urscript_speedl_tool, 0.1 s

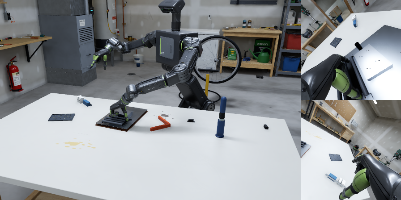R -366 458 1838, -22 94 -26, -62 -34 -70, 72, tips 15 -12 123, 15 106 123, 6 43 75, -10 40 66, -21 39 59. L -193 687 1461, -1 100 1, 92 1 -39, 72, tips 16 12 123, 15 -106 124, 6 -44 75, -10 -41 66, -21 -39 60. Base. Camera 1476, 0 36 93, 100 0 0

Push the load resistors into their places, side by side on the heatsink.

speedl(in_tool([0.000, 0.000, 0.000, 0.00, 0.00, 0.00]), a=5) # right
rq_move(63) # right
set_thumb([0.000, 0.000, 0.000]) # right
set_index([0.000, 0.000, 0.000]) # right
set_middle([0.000, 0.000, 0.000]) # right
set_ring([0.000, 0.000, 0.000]) # right
set_little([0.000, 0.000, 0.000]) # right
speedl(in_tool([0.024, 0.007, -0.001, 0.00, 0.00, 0.00]), a=5) # left
rq_move(64) # left
set_thumb([0.000, 0.000, 0.000]) # left
set_index([0.000, 0.000, 0.000]) # left
set_middle([0.000, 0.000, 0.000]) # left
set_ring([0.000, 0.000, 0.000]) # left
set_little([0.000, 0.000, 0.000]) # left
set_base([0.000, 0.000, 0.00])
